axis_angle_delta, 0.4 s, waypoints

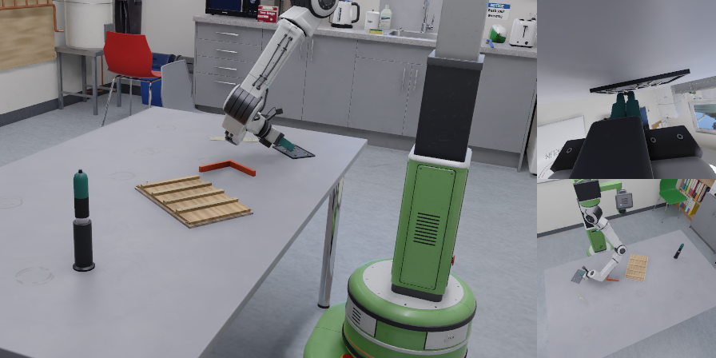R 450 -275 32, -58 -61 -54, 72 -70 1, 6. Base. Camera -172 1807 682, 30 -89 -34, -94 -34 7

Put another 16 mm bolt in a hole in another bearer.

position: 0.8 2.8 4.8; rotation: -0.02 -0.94 -0.34 4.3; gripper: 0.4
